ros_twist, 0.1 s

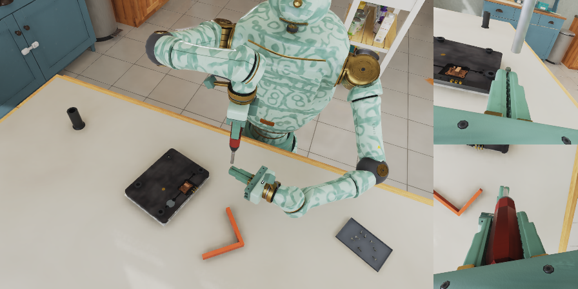R 483 -39 1065, 0 0 -100, -98 -18 0, 30. L 487 -29 872, -21 -97 -10, -98 21 0, 2. Base. Camera 1017 98 1671, -59 -21 -78, -39 92 4

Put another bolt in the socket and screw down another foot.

right_twist: {linear: {x: 0.009, y: 0.001, z: -0.027}, angular: {x: 0.00, y: 0.00, z: 0.00}}
right_gripper: {position: 0.020}
left_twist: {linear: {x: 0.000, y: 0.000, z: 0.000}, angular: {x: 0.00, y: 0.00, z: 0.00}}
left_gripper: {position: 0.004}
cmd_vel: {linear: {x: 0.000, y: 0.000}, angular: {z: 0.00}}
